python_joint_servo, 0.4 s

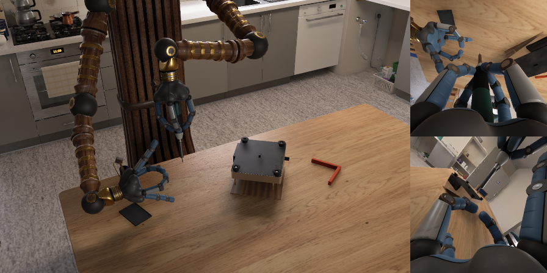R joints 46 37 -60 39 128 -100 -25, 661 -224 941, 2 99 13, 100 -2 0, 9, tips 0 -15 163, 142 0 162, 0 14 162, -134 0 167. L joints 7 68 -79 97 58 -101 54, 624 -155 1098, 17 -2 -98, -85 49 -16, 22, tips 0 20 177, 13 -8 176, -13 -21 177, -26 12 177. Torso joints 488. Base. Camera 1850 -609 1832, -78 36 -51, 44 90 -4
right.servo_j([0.810, 0.644, -1.052, 0.681, 2.240, -1.749, -0.443])
right.gripper.move(0.009)
right.move_thumb(0.000, -0.015, 0.163)
right.move_index(0.142, 0.000, 0.162)
right.move_middle(0.000, 0.014, 0.162)
right.move_ring(-0.134, 0.000, 0.167)
left.servo_j([0.127, 1.179, -1.379, 1.701, 1.016, -1.764, 0.937])
left.gripper.move(0.022)
left.move_thumb(0.000, 0.020, 0.177)
left.move_index(0.013, -0.008, 0.176)
left.move_middle(-0.013, -0.021, 0.177)
left.move_ring(-0.026, 0.012, 0.177)
torso.move(0.488)
base.move(0.000, 0.000, 0.000)

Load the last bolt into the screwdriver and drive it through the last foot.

right.servo_j([1.042, 0.632, -1.164, 1.034, 2.031, -1.632, -0.222])
right.gripper.move(0.016)
right.move_thumb(0.000, -0.017, 0.162)
right.move_index(0.146, 0.000, 0.157)
right.move_middle(0.000, 0.017, 0.163)
right.move_ring(-0.140, 0.000, 0.162)
left.servo_j([0.314, 1.212, -1.468, 1.872, 1.104, -1.760, 1.134])
left.gripper.move(0.007)
left.move_thumb(0.004, 0.000, 0.164)
left.move_index(-0.016, -0.002, 0.154)
left.move_middle(-0.003, 0.016, 0.151)
left.move_ring(0.003, -0.002, 0.160)
